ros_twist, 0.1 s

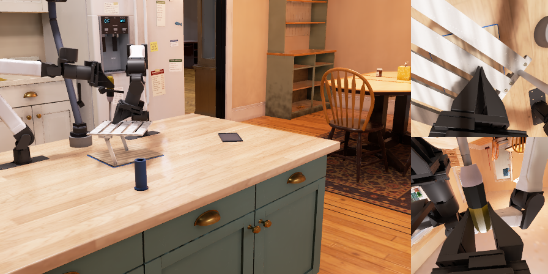R 195 44 284, 37 92 -14, -93 37 0, 27. L 262 7 148, -20 -26 -94, -88 47 6, 2. Camera 1772 -1031 548, -67 70 -25, 72 69 0

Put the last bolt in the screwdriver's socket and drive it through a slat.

right_twist: {linear: {x: 0.000, y: 0.001, z: -0.004}, angular: {x: 0.00, y: 0.00, z: 0.00}}
right_gripper: {position: 0.017}
left_twist: {linear: {x: 0.000, y: 0.000, z: 0.000}, angular: {x: 0.00, y: 0.00, z: 0.00}}
left_gripper: {position: 0.002}
